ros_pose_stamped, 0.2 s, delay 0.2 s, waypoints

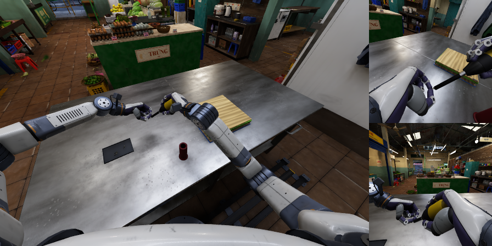R 557 91 227, 23 71 -67, 91 9 41, 27, tips 15 24 124, 24 65 125, 6 66 125, -10 43 56, -22 42 51. L 588 180 127, -24 -70 -67, -96 28 5, 0, tips 18 -40 106, 19 -53 107, 7 -45 64, -10 -42 58, -22 -41 52. Base. Head 0 48. Camera 130 0 598, 67 0 -74, 0 -100 0
right_pose: {position: {x: 0.5567, y: 0.0907, z: 0.2268}, orientation: {x: -0.553, y: -0.726, z: -0.385, w: 0.135}}
right_gripper: {position: 0.0270}
right_thumb: {thumb_x: 0.0155, thumb_y: 0.0238, thumb_z: 0.1242}
right_index: {index_x: 0.0238, index_y: 0.0652, index_z: 0.1253}
right_middle: {middle_x: 0.0060, middle_y: 0.0664, middle_z: 0.1253}
right_ring: {ring_x: -0.0101, ring_y: 0.0435, ring_z: 0.0558}
right_little: {little_x: -0.0216, little_y: 0.0416, little_z: 0.0510}
left_pose: {position: {x: 0.5882, y: 0.1796, z: 0.1267}, orientation: {x: 0.555, y: -0.726, z: 0.225, w: 0.337}}
left_gripper: {position: 0.0000}
left_thumb: {thumb_x: 0.0178, thumb_y: -0.0405, thumb_z: 0.1056}
left_index: {index_x: 0.0190, index_y: -0.0534, index_z: 0.1071}
left_middle: {middle_x: 0.0067, middle_y: -0.0448, middle_z: 0.0640}
left_ring: {ring_x: -0.0104, ring_y: -0.0420, ring_z: 0.0578}
left_little: {little_x: -0.0217, little_y: -0.0412, little_z: 0.0525}
base: {forward: 0.0000, left: 0.0000, turn_left: 0.000}
head: {pan: 0.001, tilt: 0.837}

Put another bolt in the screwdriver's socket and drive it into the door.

right_pose: {position: {x: 0.5562, y: 0.0904, z: 0.2279}, orientation: {x: -0.553, y: -0.727, z: -0.385, w: 0.134}}
right_gripper: {position: 0.0117}
right_thumb: {thumb_x: 0.0191, thumb_y: 0.0538, thumb_z: 0.1142}
right_index: {index_x: 0.0215, index_y: 0.0523, index_z: 0.1207}
right_middle: {middle_x: 0.0064, middle_y: 0.0543, middle_z: 0.1202}
right_ring: {ring_x: -0.0102, ring_y: 0.0436, ring_z: 0.0556}
right_little: {little_x: -0.0209, little_y: 0.0408, little_z: 0.0518}
left_pose: {position: {x: 0.5843, y: 0.1763, z: 0.1302}, orientation: {x: 0.555, y: -0.726, z: 0.225, w: 0.337}}
left_gripper: {position: 0.0002}
left_thumb: {thumb_x: 0.0187, thumb_y: -0.0442, thumb_z: 0.1038}
left_index: {index_x: 0.0201, index_y: -0.0500, index_z: 0.1047}
left_middle: {middle_x: 0.0066, middle_y: -0.0449, middle_z: 0.0640}
left_ring: {ring_x: -0.0106, ring_y: -0.0421, ring_z: 0.0576}
left_little: {little_x: -0.0211, little_y: -0.0404, little_z: 0.0534}
base: {forward: 0.0000, left: 0.0002, turn_left: 0.000}
head: {pan: -0.009, tilt: 0.843}
